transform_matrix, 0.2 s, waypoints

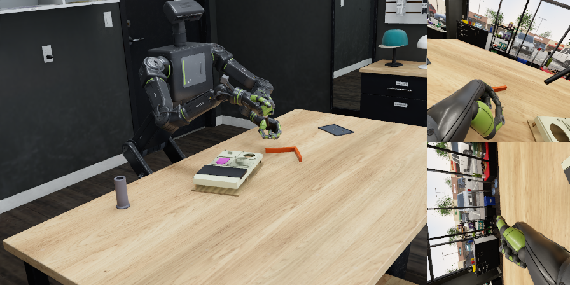R 751 -257 297, 78 56 27, 58 -51 -64, 0, tips 57 99 78, 22 32 66, 5 28 63, -11 27 62, -28 38 71. L 603 -98 63, 45 -69 -57, -86 -51 -5, 0, tips 18 -39 105, 19 -51 108, 6 -44 67, -10 -41 60, -22 -40 54. Base. Camera 1712 -1724 731, -62 71 -32, 76 64 -6
right matrix: 0.222 0.580 0.784 0.751 -0.653 -0.509 0.561 -0.257 0.724 -0.636 0.266 0.297; gripper: 0.000; thumb: 0.057 0.099 0.078; index: 0.022 0.032 0.066; middle: 0.005 0.028 0.063; ring: -0.011 0.027 0.062; little: -0.028 0.038 0.071
left matrix: 0.257 -0.857 0.446 0.603 -0.516 -0.512 -0.687 -0.098 0.817 -0.054 -0.574 0.063; gripper: 0.000; thumb: 0.018 -0.039 0.105; index: 0.019 -0.051 0.108; middle: 0.006 -0.044 0.067; ring: -0.010 -0.041 0.060; little: -0.022 -0.040 0.054
base: 0.000 0.000 0.000

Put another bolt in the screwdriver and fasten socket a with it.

right matrix: 0.225 0.577 0.785 0.751 -0.653 -0.509 0.561 -0.258 0.723 -0.639 0.262 0.298; index: 0.022 0.035 0.062; middle: 0.005 0.033 0.058; ring: -0.012 0.030 0.057; little: -0.028 0.039 0.069
left matrix: 0.257 -0.857 0.446 0.602 -0.516 -0.512 -0.687 -0.098 0.817 -0.054 -0.574 0.063; thumb: 0.018 -0.041 0.104; index: 0.020 -0.049 0.106; middle: 0.006 -0.044 0.068; ring: -0.011 -0.041 0.060; little: -0.021 -0.040 0.054
